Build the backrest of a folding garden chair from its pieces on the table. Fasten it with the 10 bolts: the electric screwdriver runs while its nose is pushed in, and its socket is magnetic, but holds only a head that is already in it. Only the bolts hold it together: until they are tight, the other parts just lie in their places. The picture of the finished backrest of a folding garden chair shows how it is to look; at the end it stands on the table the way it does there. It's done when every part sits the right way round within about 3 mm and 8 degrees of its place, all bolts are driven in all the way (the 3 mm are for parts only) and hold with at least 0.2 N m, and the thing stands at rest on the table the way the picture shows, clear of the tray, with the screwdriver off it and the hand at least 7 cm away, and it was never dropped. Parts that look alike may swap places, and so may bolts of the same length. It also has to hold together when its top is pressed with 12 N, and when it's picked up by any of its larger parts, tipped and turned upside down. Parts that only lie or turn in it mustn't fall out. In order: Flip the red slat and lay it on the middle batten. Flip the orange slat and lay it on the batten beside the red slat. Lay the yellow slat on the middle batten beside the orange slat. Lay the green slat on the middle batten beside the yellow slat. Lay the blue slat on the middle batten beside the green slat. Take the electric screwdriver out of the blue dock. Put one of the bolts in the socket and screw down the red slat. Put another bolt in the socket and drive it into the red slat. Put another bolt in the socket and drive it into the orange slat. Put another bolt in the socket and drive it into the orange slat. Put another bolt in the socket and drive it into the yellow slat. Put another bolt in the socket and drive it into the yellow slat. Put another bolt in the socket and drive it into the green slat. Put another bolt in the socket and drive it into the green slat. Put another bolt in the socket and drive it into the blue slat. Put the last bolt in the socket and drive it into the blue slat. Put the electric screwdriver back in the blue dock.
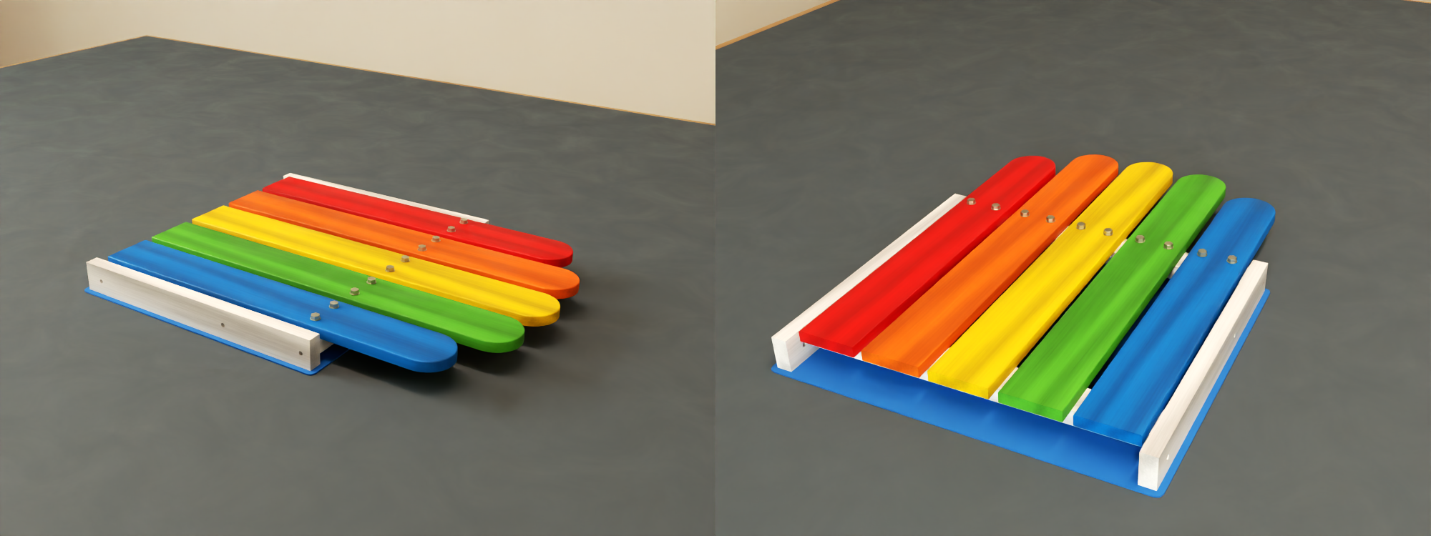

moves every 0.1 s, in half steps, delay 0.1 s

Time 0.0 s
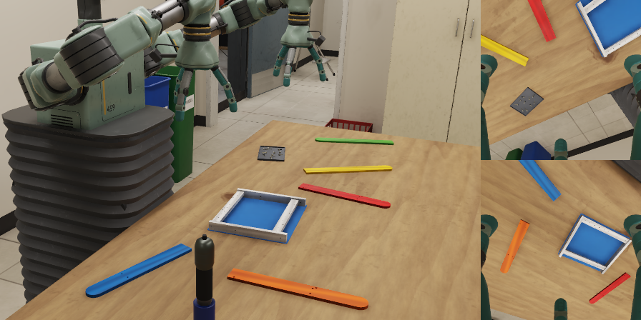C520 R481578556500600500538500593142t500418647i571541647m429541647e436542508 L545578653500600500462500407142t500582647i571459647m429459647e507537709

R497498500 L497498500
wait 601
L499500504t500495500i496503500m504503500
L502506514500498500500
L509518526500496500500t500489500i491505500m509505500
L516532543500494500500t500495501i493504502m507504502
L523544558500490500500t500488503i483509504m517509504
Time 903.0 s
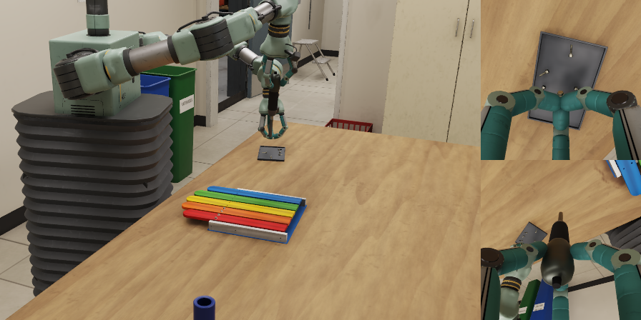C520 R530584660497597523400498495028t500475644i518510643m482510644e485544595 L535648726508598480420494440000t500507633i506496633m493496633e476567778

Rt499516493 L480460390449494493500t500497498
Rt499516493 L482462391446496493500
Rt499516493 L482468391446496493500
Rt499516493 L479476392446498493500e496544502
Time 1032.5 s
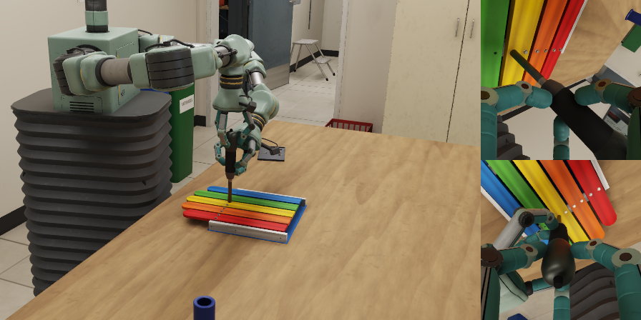C520 R499615608499600499401499488028t500475644i519509643m484511642e467554547 L500634608461559429562460432029t500525632i517491629m480489631e503572712

Lt500490494
hold
hold
Rm511483491 Lt500491494
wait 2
Lm509510492
Ri483495492m510483491
hold
Lt500493496i499499502m507507494
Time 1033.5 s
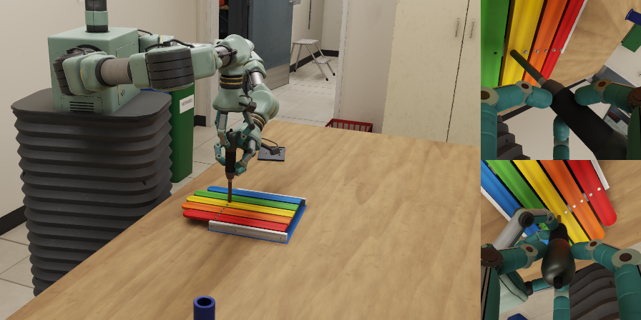C520 R499615608499600499401499488028t500475644i519510643m483511642e467554547 L500634608461559429562460432029t500525632i517491629m480489631e503572712

Rm510483492 Lt500497499i499500501m502503499
R497506500 L497502500t500501500i500499500m499500500
L497504500t500503500i502499500m498499500
R497504500i485494493 L497508500t500501500i501499500m499501500
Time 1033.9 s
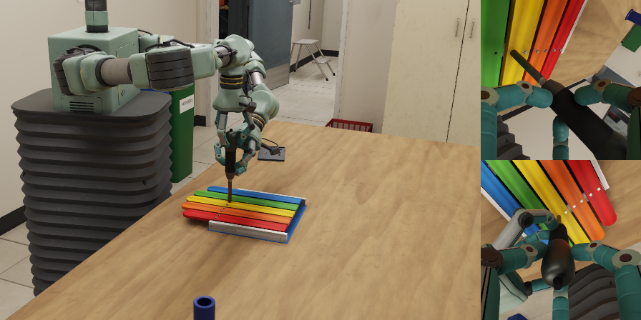C520 R499615608499600499401499488028t500475644i517511642m481509643e467554546 L500634609461559429562460432029t500525632i517492629m480488631e503573713

Ri486493493m514485491 L496516499t500502500i502498501m498500501
R497502500i488492494 L494524498t500504500i504497501m496499500
Ri489491494m516487491 L493532495t500508504i515490511m487493509
R497502500 L495532494t500513511i516490515m485491513
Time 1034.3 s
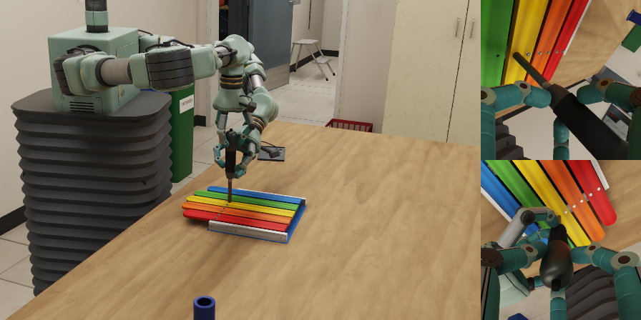C520 R499614608499600499401499488028t500475644i514512642m479508643e467554546 L499638608461559429562460433037t500529632i520489630m476487632e503576712

R496502502m517488491 L495530497t500523514i521487514m479487513
R496500502i490491494 L497526498t500526510i521487508m480488507
Ri490490494 L497520500i516490504
R496498502m517489491 L499512502i510494501
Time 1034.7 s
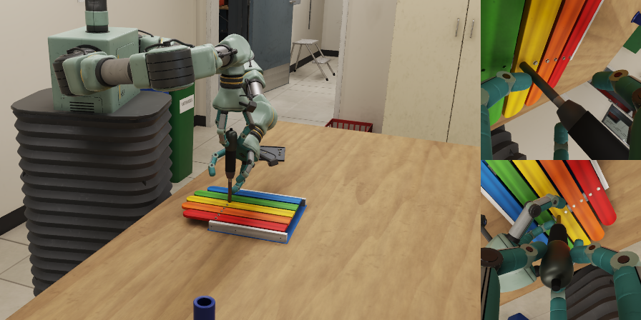C520 R499614608499600499401499489028t500475644i515511642m479508643e467554547 L499643607461559429562460433092t500555647i545474646m453473646e503580710

R497494500 L499504502t500502499
R497490500t499516494i489490493m517489491 Lm499499500
R497486500t499516494i489490493
R497480500 L499498502t500494500i497502500m504502500
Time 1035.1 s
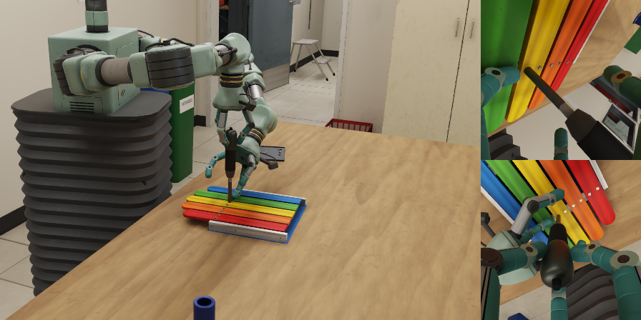C520 R499613608499600499401499489028t500475644i516511643m479509643e466553547 L499645607461559429562460433102t500560646i550471647m448471646e503581710

R496470499t499516493m517489491 L499492504i496503500m505503500
R491464499t499516493 L501488508t500491500i493505500m508504500
R490468497t499516493 L508482520t500491500i490506499m511506500
R491474499t499516493i489490493 L514484529t500492500i490506496m511506498
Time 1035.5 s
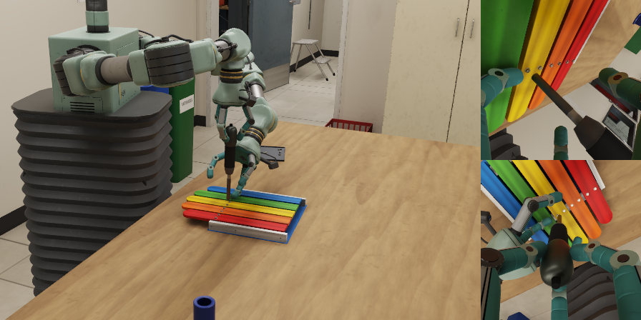C520 R498609607499600499401498489028t500474645i516510643m480509643e465550546 L499644608461559429562460433088t500552646i544474647m454474646e503580711

R494482501t499517493 L518484537t500494500i490506492m510506494
Rt499517493 L518488537t500490494i491505491m510506490
Rt499517493 L516488533t500488489i495503494m505503494
Rt499517493 L510492527t500490489i496502494m504502494
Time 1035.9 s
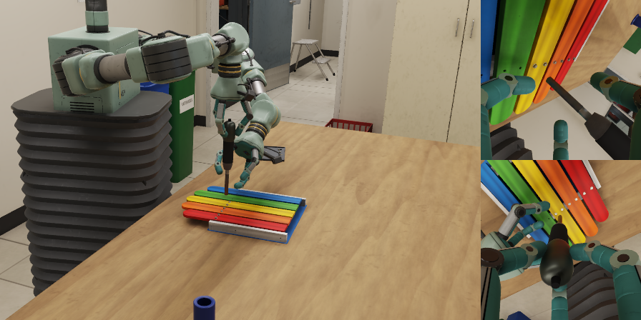C520 R497607607499600499401498489028t500474645i517509643m481509643e465549546 L503642614461559429562460433060t500540643i531482638m468482639e503578717

Rt499517492m517489491 L504494515t500497495m503501496
Rt499517492 L500496507t500500499
Rt499517492 Lt500500499m501501498
Rt499517492 Lt500498499m499500500
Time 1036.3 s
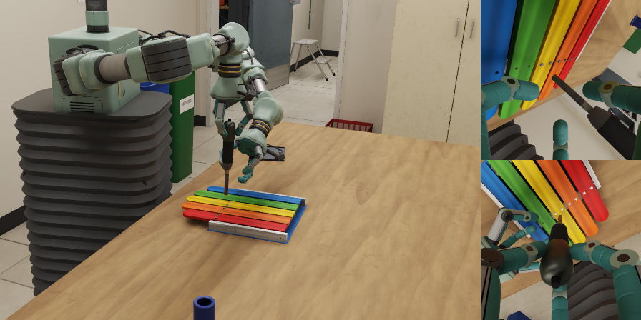C520 R497607607499600499401498489028t500474645i517509643m481509643e465549546 L504641616461559429562460433051t500534636i529483634m472483634e503578718

Rt499517492i488490492 Lt500499502i496502499m503502498
Rt499517492 Lt500497501i493504497m507504497
Rt499517492 Lt500501500i501500500m499500500
Rt499517492 Lt500500497m497499501
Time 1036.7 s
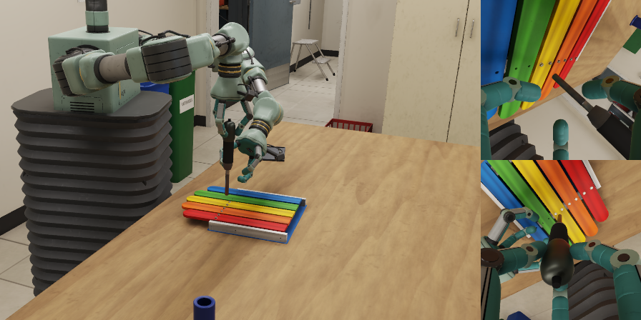C520 R497607607498600499401498489028t500474645i518509643m482510643e465549546 L504641616461559429562460433043t500532636i524486632m475486632e503578718

Rt499517492 Lt500501498i504498502
Rt499517492
Rt499517492
Rt499517492
Rt499517492
Rt499517492
Rt499517492
Rt499517492
Rt499517492
Rt499517492
Rt499517492
Rt499517492
Rt499517492
Rt499517492
Rt499517492
Rt499517492
Rt499517492
Rt499517492
Rt499517492
Rt499517492
Rt499517492
Rt499517492
Rt499517492
Rt499517492
Rt499517492
Rt499517492
Rt499517492
Rt499517492
Rt499517492
Rt499517492
Rt499517492
Rt499517492
Rt499517492i488491492
Rt499517492i488491493
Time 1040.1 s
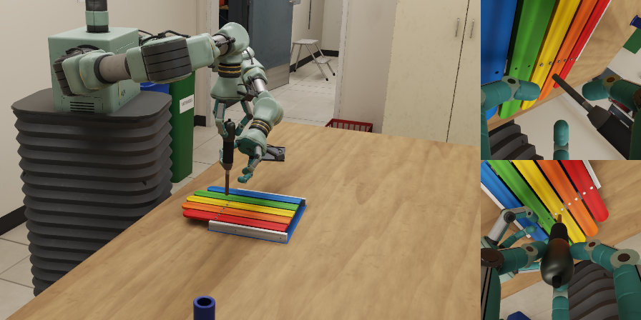C520 R497607607498600499401498489028t500474645i518509643m482510643e465549546 L504641616461559429562460433050t500533634i528484634m471484634e503578718

Rt499517492
Rt499517492
Rt499517492
Rt499517492
Rt499517492
Rt499517492
Rt499517492
Rt499517492
Rt499517492
Rt499517492
Rt499517492
Rt499517492
Rt499517492
Rt499517492
Rt499517492
Rt499517492
Rt499517492
Rt499517492
Rt499517492
Rt499517492
Rt499517492i487492493
Rt499517492m515487490
Rt499517492
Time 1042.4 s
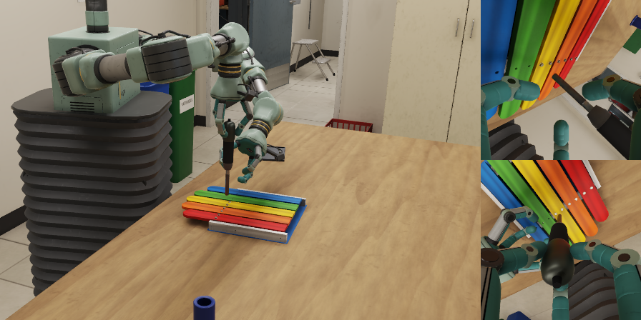C520 R497607607498600499401498489028t500475645i518510643m482510643e465549546 L504641616461559429562460433050t500533634i528484634m471484634e503578718

Rt499517492i488491493
Rt499517492
Rt499517492
Rt499517492
Rt499517492
Rt499517492
Rt499517492
Rt499517492
Rt499517492
Rt499517492
Rt499517492
Rt499517492
Rt499517492
Rt499517492m516488490
Rt499517492
Rt499517492
Rt499517492
Rt499517492
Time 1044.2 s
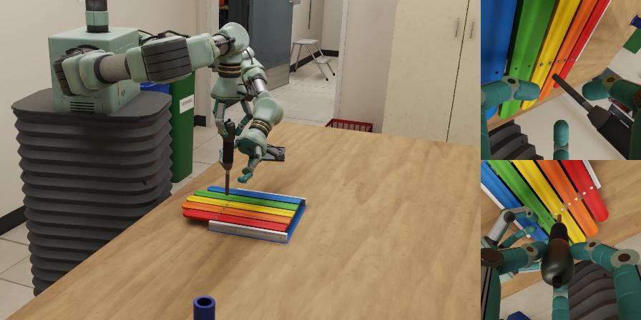C520 R497607607498600499401498489028t500475644i518510643m482510643e465549546 L504641616461559429562460433050t500533634i528484634m471484634e503578718

Rt499517492
Rt499517492
Rt499517492
Rt499517492
Rt499517492
Rt499517492
Rt499517492
Rt499517492
Rt499517492
Rt499517492
Rt499517492
Rt499517492
Rt499517492
Rt499517492
Rt499517492
Rt499517492
Rt499517492
Rt499517492
Rt499517492
Rt499517492
Rt499517492
Rt499517492
Rt499517492
Rt499517492
Rt499517492
Rt499517492
Rt499517492
Rt499517492
Rt499517492
Rt499517492
Rt499517492
Rt499517492
Rt499517492
Rt499517492
Rt499517492
Rt499517492
Rt499517492
Rt499517492
Rt499517492
Rt499517492 L498496503
R489496502501500498500t499517492 L497494510
R480496503502502497500t499517492 L497492522498498499500t500497499i498501499m502501499
R480496503t499517492 L503486541500500497500i497502499m503501499
Rt499517492 L510482559503502495500t500495497i493504497m507504497
R496496502t499517492 L521480581507504493500t500491496i489506494m512506494
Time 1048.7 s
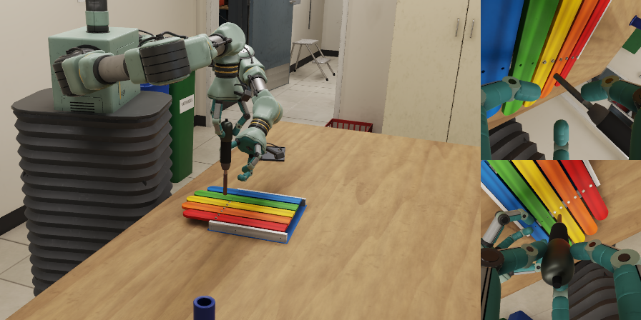C520 R495607607500600500401500489028t500475644i518510643m482510643e464550544 L504640620462559429562459433045t500531633i526485633m473485633e503576724

Rt499517492 L525480599511506491500t500490495i488507492m513507492
R505490511502500501500t499517492 L525482613515508486500t500487495i485508492m515508492
R510482520t499517492 L523482619519512484500t500500503i503498505m497499505
R522470538504502501500t499517492 L521486623520512482500t500504504i505497506m495497506e483442554
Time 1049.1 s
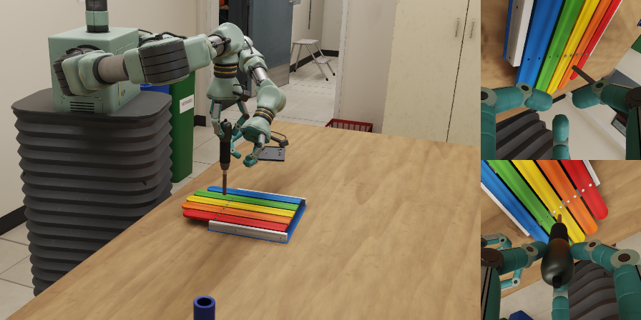C520 R496607608499600500401499489028t500475644i518510643m482510643e464549546 L509637638464566435557460428015t500518627i512493625m488493625e501568736

R531460554506502499500t499517492 L521490626522512483500t500504505i506497507m493497507
R541448571510502500500t499517492 L520496624522512483500t500500501i499501501m500500501
R547438582510502500500t499517492 L521496623522514483500t500496500i498501501m501501501
R554436590512504501500t499517492 L522502621522514483500i498501499m502501499
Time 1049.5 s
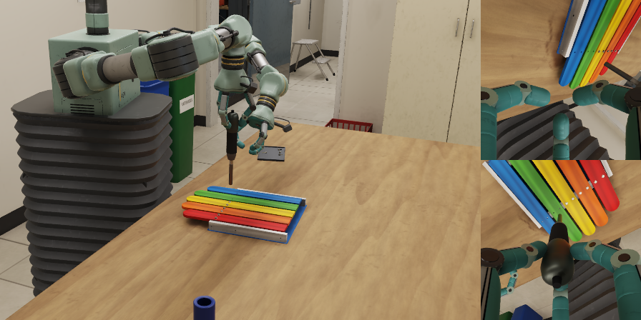C520 R502600617499600505400500491028t500475644i518510643m482510643e470546555 L513636660467578446547465419025t500522632i517490632m482490632e496559746

R559442593512504501500t499517492 L523506619523514485500t500495498i496502497m505503497
R565448595513504502500t499517492 L525512621522514486500t500493496i491505494m509505494e481490540
R568452595514502500500t499517492 L525514621522514486500t500492496i490506494m510506494e481504543
R566460596514502500500t499517492 L521520618522514486500t500492496i489506494m511506494e481518548
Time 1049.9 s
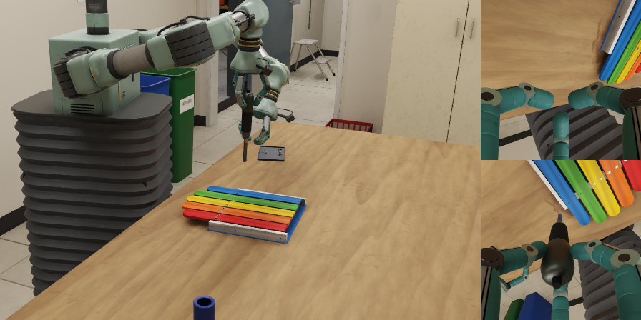C520 R513590634498599512400498493028t500475644i518510643m482510643e478542571 L518638683471587460537472412011t500515630i511493628m489494628e492555755

R564470597513504499500t499517492 L517526618522514486500t500493497i492505496m508505496
R555478591512504501500t499517492 L515530616522514486500t500496500i496502499m504502500e479522539
R548482578510504500500t499517492 L516530615522514486500i497501500
R535486557508502499500t499517492 L518534613522514486500t500505505i506496506m495496506e482524532
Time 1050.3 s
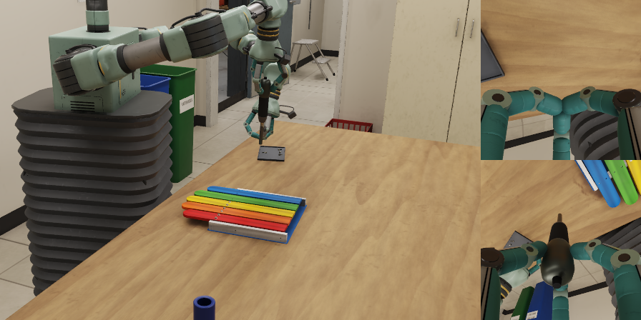C520 R525586652497598519400498494028t500475644i518510643m482510643e484542588 L522644705475593474527481406000t500509628i507497628m493497627e487559763

R525486540507502497500t499517492 L520534610521514488500e486524527
R513490519t499517492 L515540599520512490500i505497504
R504496508503500500500t499517492 L513544585519512491500e493538517
Rt499517492 L510542566516510492500
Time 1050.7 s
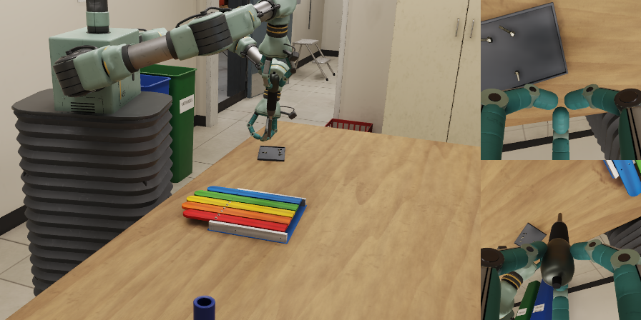C520 R529584659497597522400498495028t500475644i518510643m482510643e485541594 L526651725480597487519491402011t500514633i512494633m489493632e484563769

Rt499517492 L508536547512506494500
Rt499517492 L503530527m499500500
Rt499517492 L501520513
Rt499517492 L499510502
